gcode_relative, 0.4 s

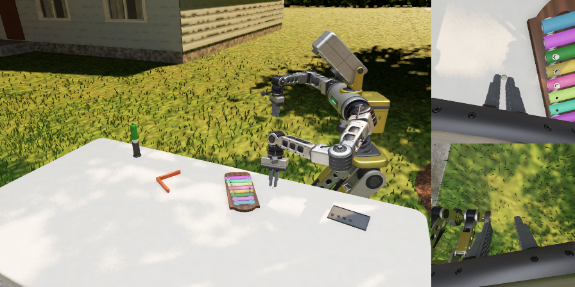R 349 -330 154, 1 0 -100, 31 -95 0, 40. L 427 314 58, 4 22 -97, 93 -37 -5, 11. Base. Camera 605 1526 835, 6 -90 -43, -100 -6 -2

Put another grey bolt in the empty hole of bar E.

T2 G91 G1 X74.0 Y-46.2 Z5.3 A11.4 B-5.7 C-0.8 S8.3
